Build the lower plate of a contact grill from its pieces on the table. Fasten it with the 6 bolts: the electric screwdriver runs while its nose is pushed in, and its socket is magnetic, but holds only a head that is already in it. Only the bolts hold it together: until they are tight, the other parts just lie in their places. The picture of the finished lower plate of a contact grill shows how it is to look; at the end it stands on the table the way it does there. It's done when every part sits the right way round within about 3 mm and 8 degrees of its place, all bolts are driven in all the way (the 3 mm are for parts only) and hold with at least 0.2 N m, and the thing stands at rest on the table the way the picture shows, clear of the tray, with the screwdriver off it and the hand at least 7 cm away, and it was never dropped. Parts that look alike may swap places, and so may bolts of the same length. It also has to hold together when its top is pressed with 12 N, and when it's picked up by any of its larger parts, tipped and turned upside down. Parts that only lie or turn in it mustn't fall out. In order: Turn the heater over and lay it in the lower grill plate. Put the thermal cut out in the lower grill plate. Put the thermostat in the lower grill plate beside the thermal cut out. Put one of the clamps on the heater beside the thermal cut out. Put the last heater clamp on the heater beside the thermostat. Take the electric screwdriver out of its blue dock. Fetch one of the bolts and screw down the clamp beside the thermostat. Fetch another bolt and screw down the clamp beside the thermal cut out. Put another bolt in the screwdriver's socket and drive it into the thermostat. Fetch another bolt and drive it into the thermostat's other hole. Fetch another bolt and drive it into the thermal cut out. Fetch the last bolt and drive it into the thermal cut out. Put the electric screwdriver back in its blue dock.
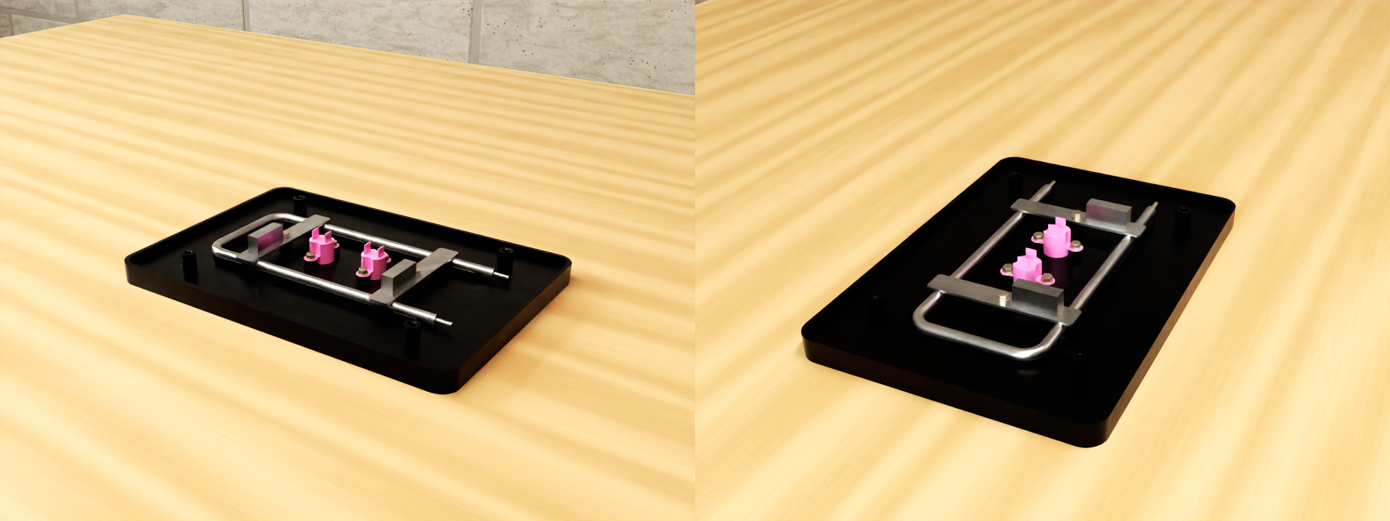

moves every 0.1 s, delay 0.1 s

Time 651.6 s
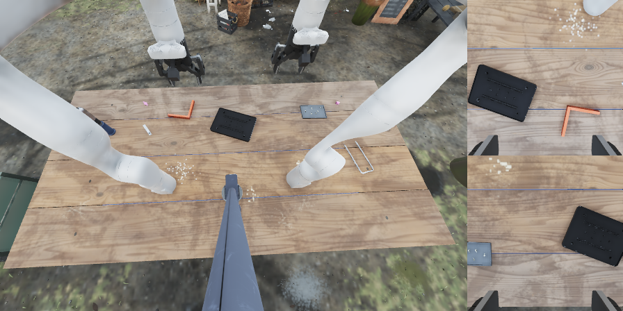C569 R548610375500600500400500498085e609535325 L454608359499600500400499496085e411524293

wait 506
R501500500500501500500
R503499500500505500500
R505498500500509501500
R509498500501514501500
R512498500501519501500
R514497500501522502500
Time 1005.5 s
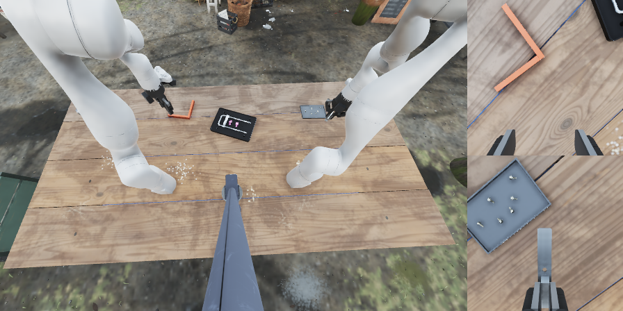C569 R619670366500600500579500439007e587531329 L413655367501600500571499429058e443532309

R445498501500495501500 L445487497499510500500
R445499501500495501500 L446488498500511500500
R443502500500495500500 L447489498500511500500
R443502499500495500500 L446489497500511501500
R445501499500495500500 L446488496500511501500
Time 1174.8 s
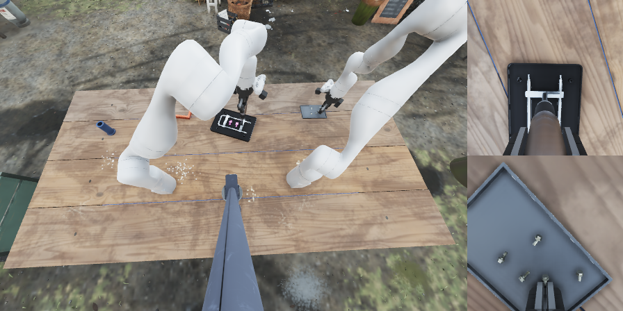C569 R630696394499600500569501572002e617552350 L508656369501600498470499405034e482552301

hold
hold
hold
hold
hold
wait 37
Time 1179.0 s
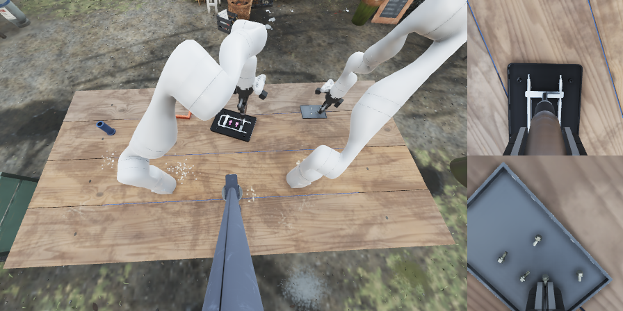C569 R630696394499600500569501572002e617552350 L508656369501600498470499405034e482552301

hold
hold
hold
hold
hold
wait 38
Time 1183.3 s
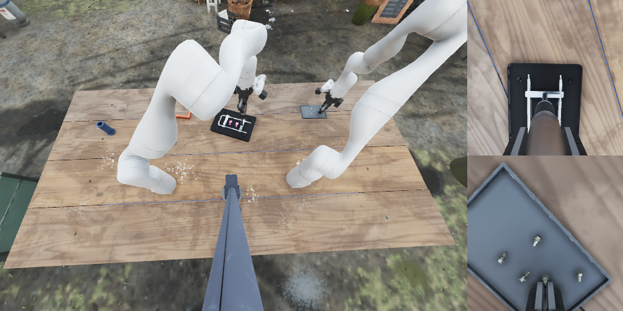C569 R630696394499600500569501572002e617552350 L508656369501600498470499405034e482552301

hold
R500501500
R500496500 L500500500
R499489501 L500492499
R490480502501499502500 L501481503
R476475501502498506500 L502470508
R461476500504496511500 L504463521
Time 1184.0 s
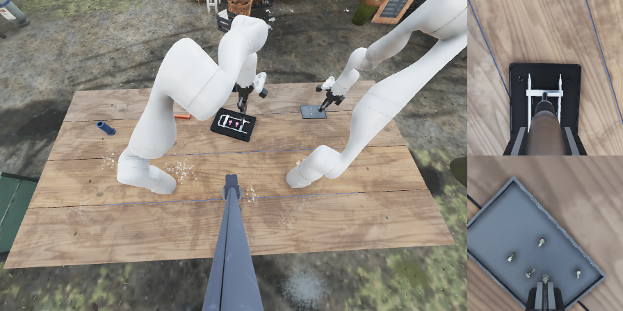C569 R627690394497600501569502573002e616550348 L508651370501600499469499405034e481551300

R450481501506495516500 L505466532
R446487502508494519500 L508468538
R445489502509494520500 L509469540
R445492502509494520500 L508471538
R442494502509494520500 L506475537
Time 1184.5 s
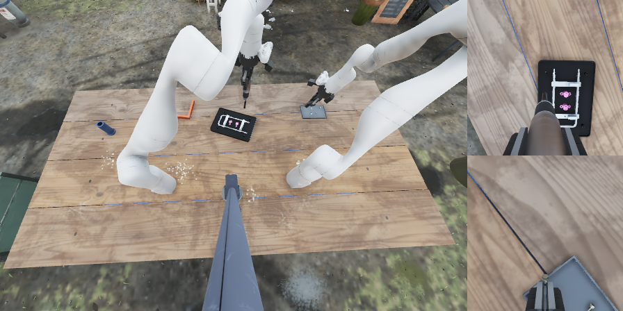C569 R601682395469594511560510580002e623546336 L511634387500600498470499405034e480555314

R441495503510494521500 L505481533
R441495503511495521500 L505488528
R442496503511495521500 L504497518
R442497503512495520500 L502504508
R443497502512496520500 L501506502
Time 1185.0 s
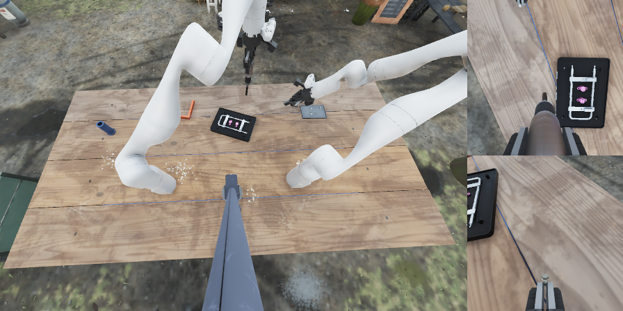C569 R570680397437575522546513588002e644559332 L513627401501600498470499405034e479565334

R442497500513497520500 L501503500500500500500
R443496500513497520500
R444496500513497519500 L499499500
R445496503512498518500
R445496505511498517500
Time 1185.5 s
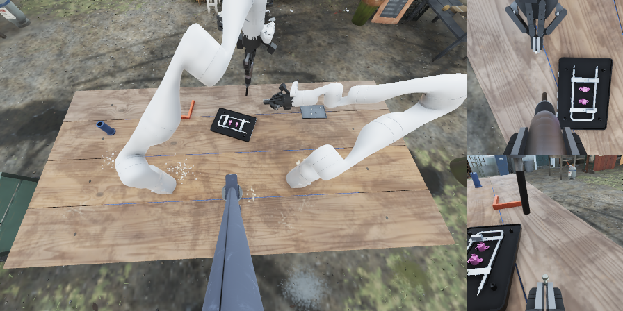C569 R541678398415544530536507593002e666600337 L513629401501600498470499405034e479565334

R452496506509499513500
R461498505506500508500
R472500504503500504500
R480502504
R489503504
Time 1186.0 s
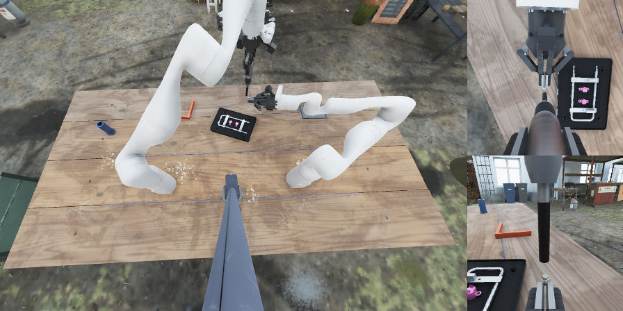C569 R521677400409527532534502594002e665636348 L513629401501600498470499405034e479565334

hold
hold
hold
hold
hold
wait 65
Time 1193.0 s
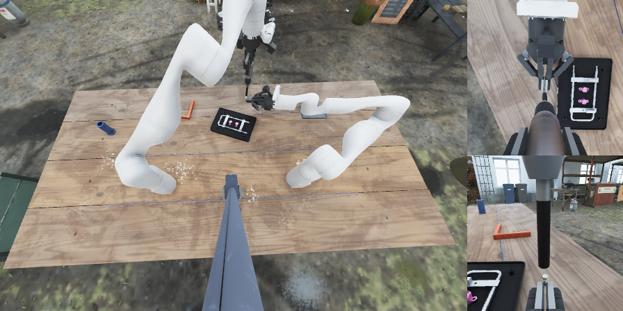C569 R518678401409526532534502594002e663638351 L513629401501600498470499405034e479565334

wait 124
L500502500
L500505501
L499506501
L499504501
L499503501
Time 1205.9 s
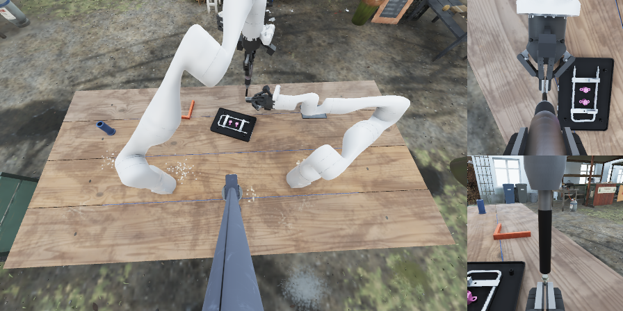C569 R518678401409526532534502594002e663638351 L513631401501600498470499405034e480565334

L500503500
hold
L500501500
L500500500
L501500500
L501500501
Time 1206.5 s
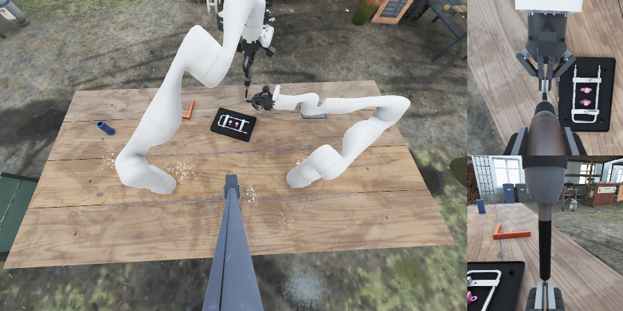C569 R518678401409526532534502594002e663638351 L513633401501600498470499405034e480565333

L500500502
L498500501
R499499499 L497500500
L499500498
hold
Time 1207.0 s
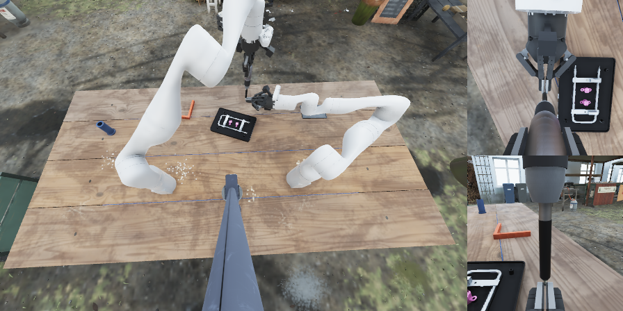C569 R518678401409527532534502594002e663638351 L513633402502600498470498405034e480565333

L501500499
L501500500500501500500
L501500500500507500500
L501500500500512500500
L501500500500515500500
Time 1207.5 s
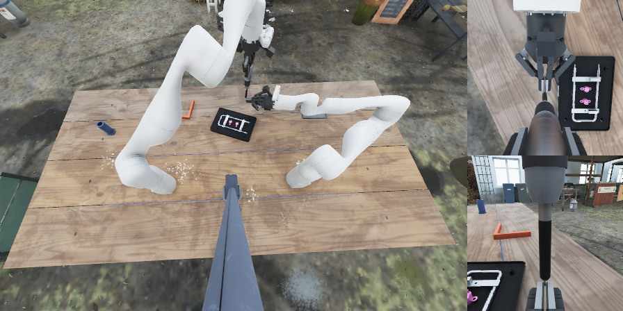C569 R518678401409527532534502594002e663638351 L513633401501600498466499406034e480565333

L500500500500515500500
L500500500500515500500
L500500500500515499500
L500500500500515499500
L500500500500512500500
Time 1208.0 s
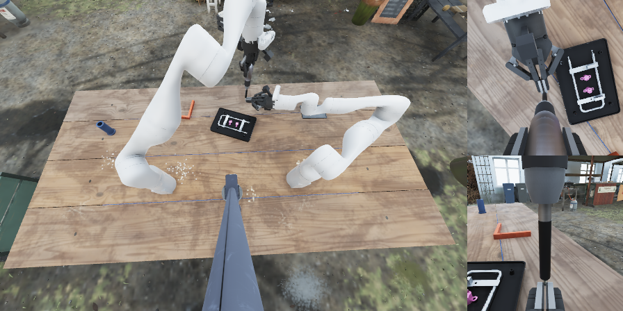C569 R518678401409527532534502594002e663638351 L513633402500600498442499419034e479565333

L500499500500502500500
L500500500500493500500
L500500500500488500500
L500500500500488500500
L500501500500495500500
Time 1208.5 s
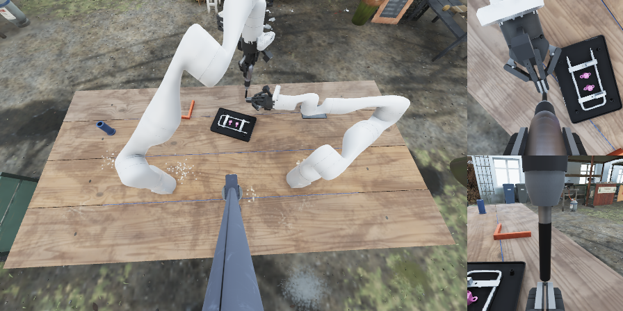C569 R518678401409526532534502594002e663638351 L513633402500600498441499419034e479565333

L500501500500502500500
L500500500500503500500
L500500500
hold
hold
Le510508496
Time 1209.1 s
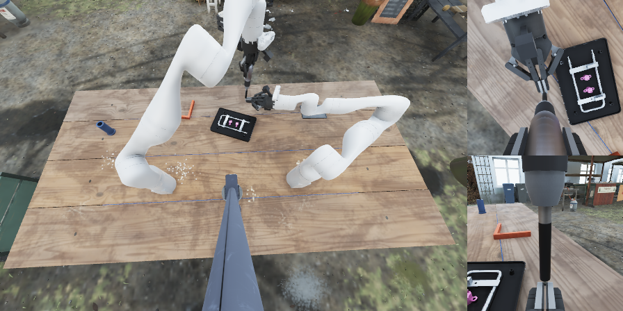C569 R518678401409527532534502594002e663638351 L513633402500600498443499418034e480565333

hold
hold
hold
hold
hold
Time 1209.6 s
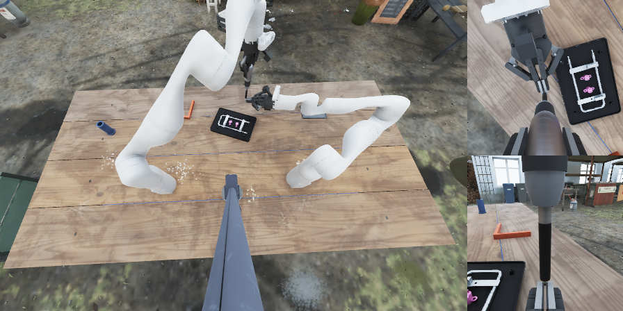C569 R518678401409527532534502594002e663638351 L513633401500600498443499418034e482567332

hold
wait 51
R500500500500500500514
R500500500500500500503
R502499500 L500499500
R508496498 L498495498
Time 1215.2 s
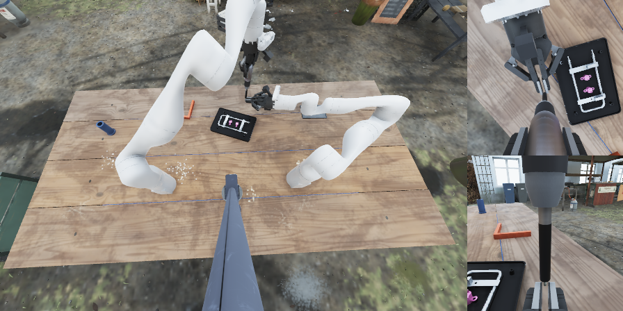C569 R518677401409527532534502594014e663638351 L513634402500600498443498418034e482567332

R517495496 L493490494
R528496495498501499500 L485494487
R536499496496501497500 L478502481
R540500497492502494500 L473509476
R541501497487503491500e500422484 L469512474
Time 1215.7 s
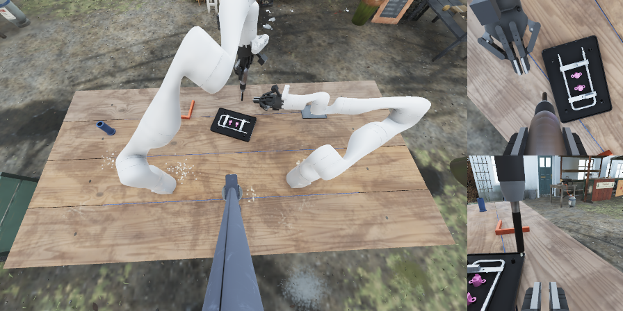C569 R531676399411530533536505593008e669629342 L506634396501600498443499418034e481561324

R542501498484504488500 L466515473
R544500500482506486500 L465516473
R545499502481507485500 L465515473
R546501502481508484500 L470515476
R548502502482509484500 L478516481
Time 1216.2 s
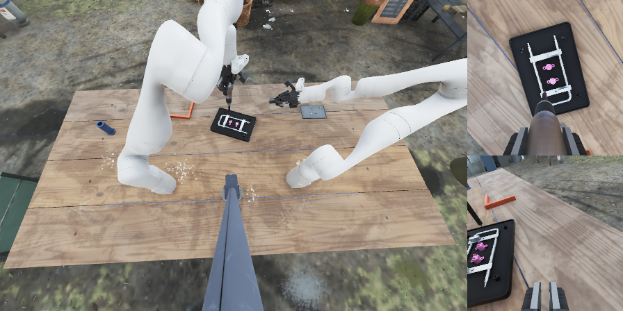C569 R554676398423558528548523585008e661584334 L488642382501600498443499418034e476549307

R549501502482510483500 L489514489
R550500502483511483500 L496511496
R551499502484512482500 L500505500
R553501501484513482500
R552501501485513481500
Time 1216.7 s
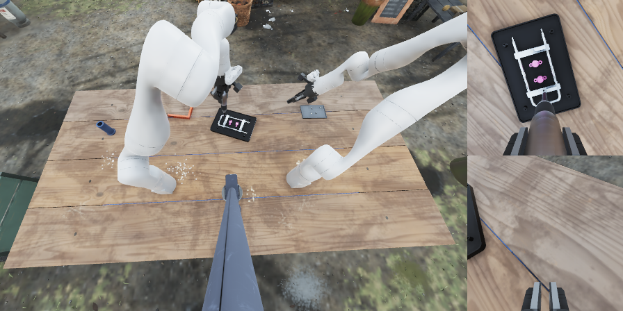C569 R580677398449584519571529564008e632550333 L483648378500600498443498418034e475547304

R553503500486514481500
R551505502488514480500
R551509503489515480500
R547512503490514480500
R544515502492513482500
